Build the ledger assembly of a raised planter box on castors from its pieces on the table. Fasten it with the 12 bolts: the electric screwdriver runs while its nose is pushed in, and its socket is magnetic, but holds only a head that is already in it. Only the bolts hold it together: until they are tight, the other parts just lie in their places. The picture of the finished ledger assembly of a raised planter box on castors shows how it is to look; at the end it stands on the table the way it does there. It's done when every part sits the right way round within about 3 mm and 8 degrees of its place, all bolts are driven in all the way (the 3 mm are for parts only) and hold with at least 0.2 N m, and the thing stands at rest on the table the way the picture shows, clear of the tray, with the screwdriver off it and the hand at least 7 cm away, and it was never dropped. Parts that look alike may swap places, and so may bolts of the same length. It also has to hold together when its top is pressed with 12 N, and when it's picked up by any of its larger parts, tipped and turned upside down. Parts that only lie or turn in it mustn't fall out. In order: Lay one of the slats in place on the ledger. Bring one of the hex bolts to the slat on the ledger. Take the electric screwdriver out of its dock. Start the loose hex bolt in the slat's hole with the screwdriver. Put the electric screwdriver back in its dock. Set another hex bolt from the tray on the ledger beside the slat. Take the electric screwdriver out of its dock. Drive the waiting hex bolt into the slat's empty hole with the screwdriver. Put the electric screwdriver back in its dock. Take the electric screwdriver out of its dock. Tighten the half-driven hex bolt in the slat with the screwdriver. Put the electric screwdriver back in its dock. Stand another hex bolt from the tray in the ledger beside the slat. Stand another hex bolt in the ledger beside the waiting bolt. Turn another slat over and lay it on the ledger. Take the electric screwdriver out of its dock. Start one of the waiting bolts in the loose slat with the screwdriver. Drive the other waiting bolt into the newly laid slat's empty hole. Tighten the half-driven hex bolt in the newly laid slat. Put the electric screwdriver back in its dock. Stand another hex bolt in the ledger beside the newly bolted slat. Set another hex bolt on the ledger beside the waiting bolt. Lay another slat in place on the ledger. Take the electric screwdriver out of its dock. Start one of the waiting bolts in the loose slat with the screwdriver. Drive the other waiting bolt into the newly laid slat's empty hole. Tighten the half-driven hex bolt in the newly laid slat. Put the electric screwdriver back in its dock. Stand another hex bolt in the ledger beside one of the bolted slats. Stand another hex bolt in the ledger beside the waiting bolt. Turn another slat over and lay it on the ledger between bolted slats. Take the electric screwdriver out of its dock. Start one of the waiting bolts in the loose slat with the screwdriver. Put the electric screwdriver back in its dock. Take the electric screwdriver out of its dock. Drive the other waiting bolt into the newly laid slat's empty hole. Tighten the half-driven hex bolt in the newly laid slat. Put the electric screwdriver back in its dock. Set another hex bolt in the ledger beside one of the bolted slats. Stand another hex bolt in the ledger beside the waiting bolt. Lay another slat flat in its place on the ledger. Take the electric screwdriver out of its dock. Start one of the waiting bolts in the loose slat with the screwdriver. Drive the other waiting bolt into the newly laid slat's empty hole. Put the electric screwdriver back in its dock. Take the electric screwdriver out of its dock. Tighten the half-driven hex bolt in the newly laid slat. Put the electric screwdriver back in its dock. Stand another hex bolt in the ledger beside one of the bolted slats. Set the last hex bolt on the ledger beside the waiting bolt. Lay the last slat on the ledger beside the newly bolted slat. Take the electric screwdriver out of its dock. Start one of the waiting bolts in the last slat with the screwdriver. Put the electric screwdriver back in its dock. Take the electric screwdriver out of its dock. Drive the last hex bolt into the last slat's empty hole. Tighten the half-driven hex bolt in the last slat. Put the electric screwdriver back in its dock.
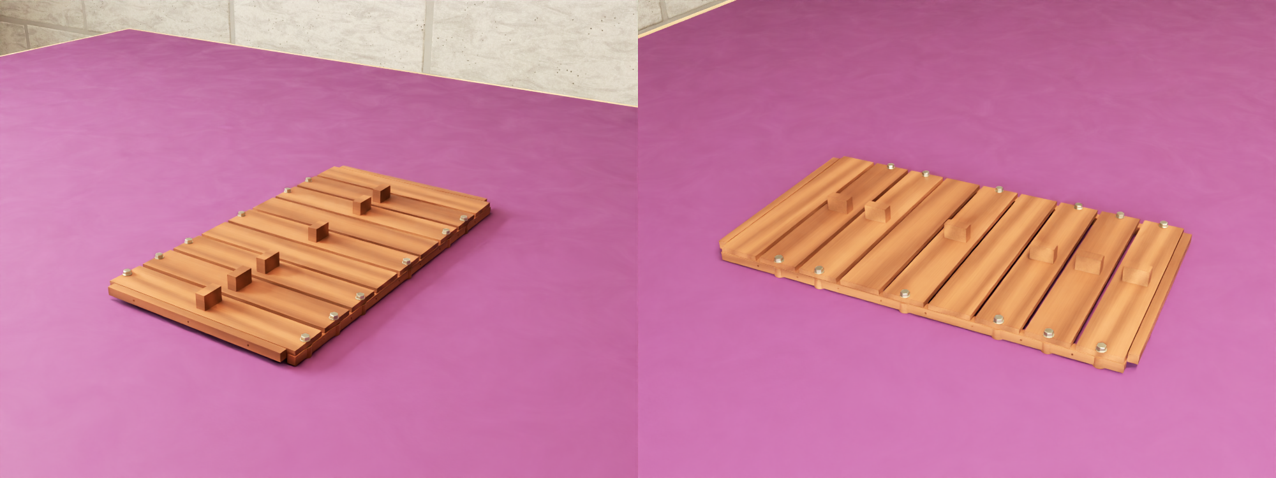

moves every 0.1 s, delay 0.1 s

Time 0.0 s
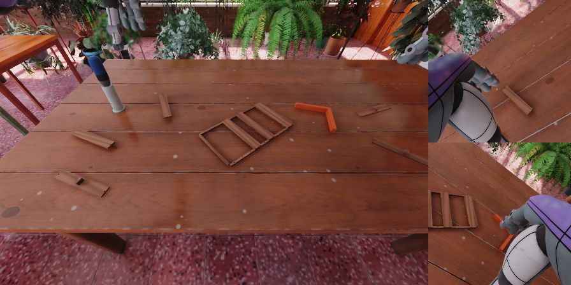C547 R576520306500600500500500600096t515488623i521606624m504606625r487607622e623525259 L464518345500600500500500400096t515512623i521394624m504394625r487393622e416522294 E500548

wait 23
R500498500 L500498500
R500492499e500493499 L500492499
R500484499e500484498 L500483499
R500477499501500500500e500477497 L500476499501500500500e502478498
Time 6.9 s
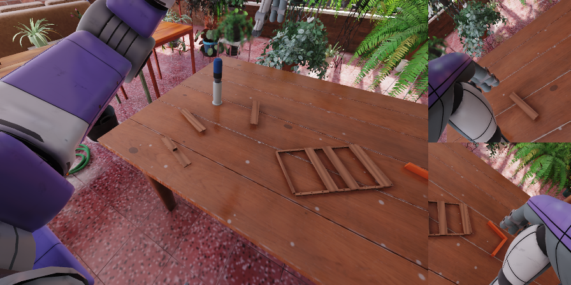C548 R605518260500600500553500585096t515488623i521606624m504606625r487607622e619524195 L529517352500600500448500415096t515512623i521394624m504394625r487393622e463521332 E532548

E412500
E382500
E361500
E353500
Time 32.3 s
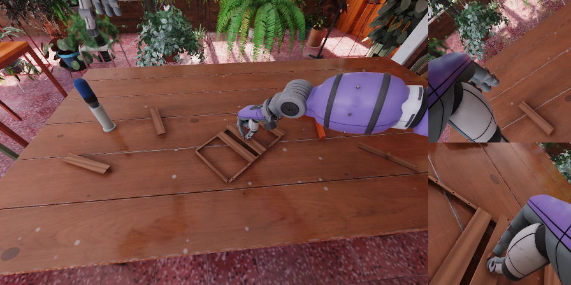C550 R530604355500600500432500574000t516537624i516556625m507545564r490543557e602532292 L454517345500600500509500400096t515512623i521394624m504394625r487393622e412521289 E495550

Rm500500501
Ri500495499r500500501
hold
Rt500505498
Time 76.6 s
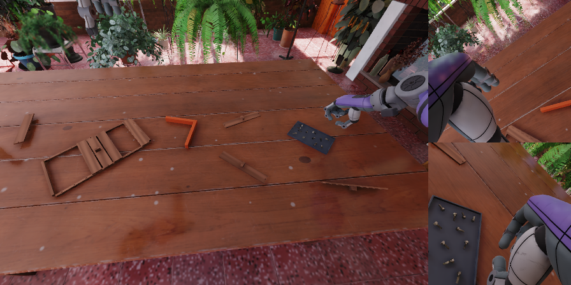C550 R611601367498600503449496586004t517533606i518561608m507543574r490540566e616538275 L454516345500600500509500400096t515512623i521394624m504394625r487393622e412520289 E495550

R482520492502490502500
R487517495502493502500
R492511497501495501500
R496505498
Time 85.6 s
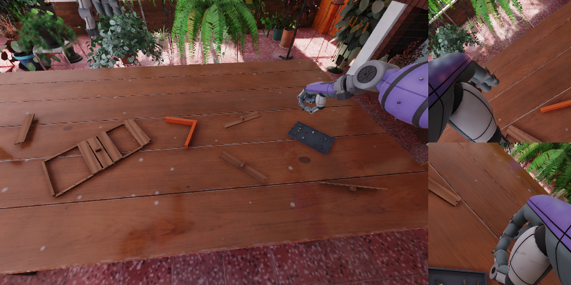C550 R585594380496600507459492591000t518541605i519553607m507545562r490543556e609535284 L454517345500600500509500400096t515512623i521394624m504394625r487393622e412521289 E495550

R475487529500518500500
R473492524500519500500
R473498519500519499500
R472501513500519499500e478494517
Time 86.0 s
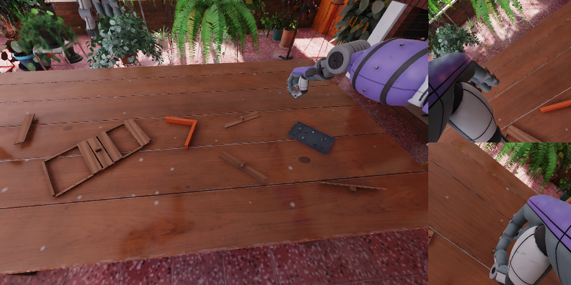C550 R576589391497600507481493598000t518541605i519553607m507545562r490543556e599532294 L454517345500600500509500400096t515512623i521394624m504394625r487393622e412521289 E495550

R470501508500519500500
R470501498500519500500
R471500489500519500500
R470502482500520500500
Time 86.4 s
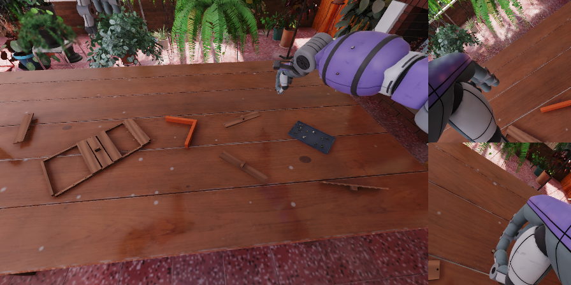C550 R562588395500600507512493599000t518541605i519553607m507545562r490543556e591529300 L454516345500600500509500400096t515512623i521394624m504394625r487393622e413520289 E495550

R469503479500520500500
R470506473499519500500e488499506
R469510466499518500500
R468512462499518500500
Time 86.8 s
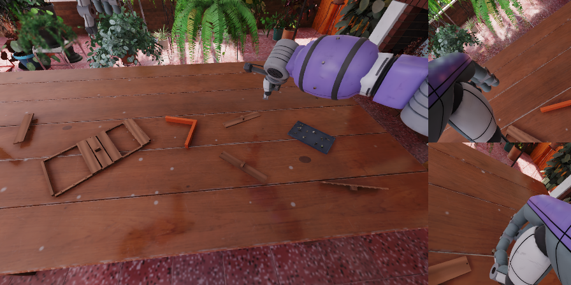C550 R551589388502600507537493593000t518541605i519553607m507545562r490543556e587529302 L454516345500600500509500400096t515512623i521394624m504394625r487393622e413520289 E495550

R468513461499518500500
R470511462499518500500e480506507
R472511464498516500500
R477509471498513500500
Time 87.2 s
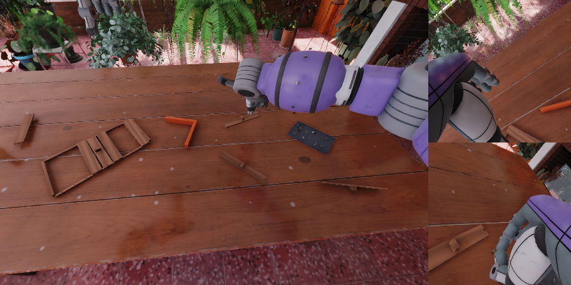C550 R538593372503600507560493580000t518541605i519553607m507545562r490543556e580532305 L454517345500600500509500400096t515512623i521394624m504394625r487393622e412520289 E495550

R483508479498510500500
R490504488
R496502495499502500500
hold
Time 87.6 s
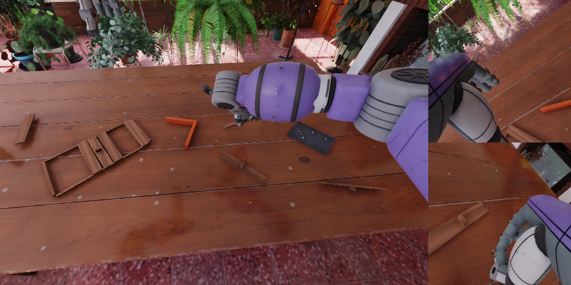C550 R529597361504600505573493568000t518541605i519553607m507545562r490543556e574536306 L454517345500600500509500400096t515512623i521394624m504394625r487393622e412521289 E495550

hold
hold
hold
B500502500
B500505500
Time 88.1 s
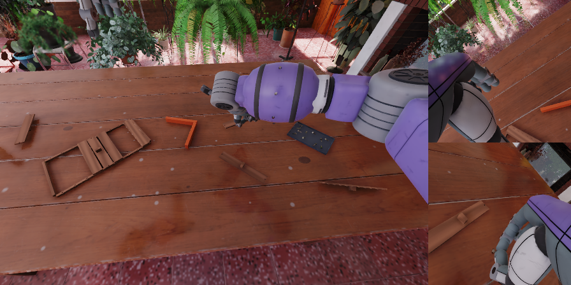C550 R529597361504600505573494568000t518541605i519553607m507545562r490543556e574536307 L454517345500600500509500400096t515512623i521394624m504394625r487393622e412521289 E495550

B500509500
B500511500
B500514500
B500516500
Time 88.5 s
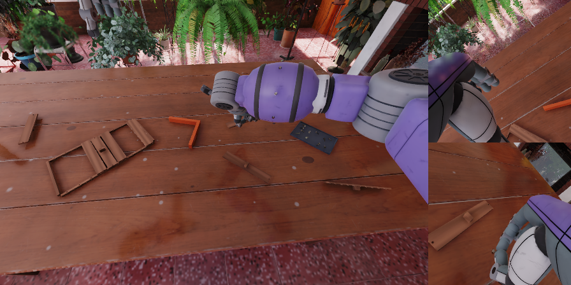C550 R529597361504600504573494568000t518541605i519553607m507545562r490543556e574536307 L454517345500600500509500400096t515512623i521394624m504394625r487393622e413521289 E495550

B500519500
B500521500
B500524500
B500525500
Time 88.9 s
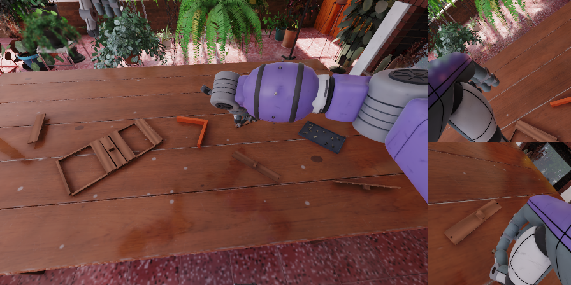C550 R529597361504600504573494568000t518541605i519553607m507545562r490543556e573536306 L454517345500600500509500400096t515512623i521394624m504394625r487393622e412521289 E495550

B500527500
B500529500
B500531500
B501534500
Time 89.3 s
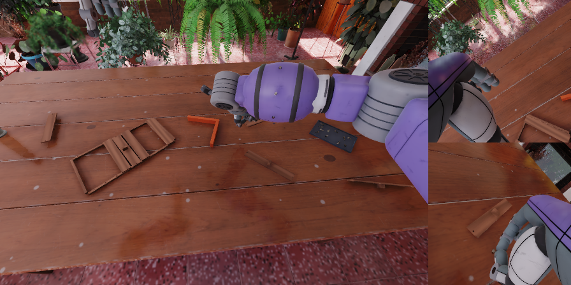C550 R529597361504600504573494568000t518541605i519553607m507545562r490543556e575536307 L454517345500600500509500400096t515512623i521394624m504394625r487393622e414521289 E495550

B501536500
B500536500
B500537500
B500538500
